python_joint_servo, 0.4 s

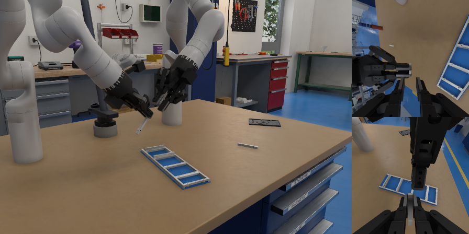R joints -10 25 -14 117 -55 50 -49, 428 -102 204, 0 71 -71, 100 5 5, 9. L joints 39 27 22 108 -71 56 28, 439 -47 227, 0 -71 -71, 0 71 -71, 24. Camera 1093 -584 408, -71 65 -26, 67 74 1
right.servo_j([-0.167, 0.443, -0.252, 2.045, -0.954, 0.875, -0.851])
right.gripper.move(0.009)
left.servo_j([0.676, 0.469, 0.388, 1.893, -1.240, 0.971, 0.497])
left.gripper.move(0.024)

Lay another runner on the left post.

right.servo_j([-0.108, 0.454, -0.171, 2.018, -0.971, 0.911, -1.272])
right.gripper.move(0.000)
left.servo_j([0.677, 0.465, 0.388, 1.895, -1.239, 0.970, 0.495])
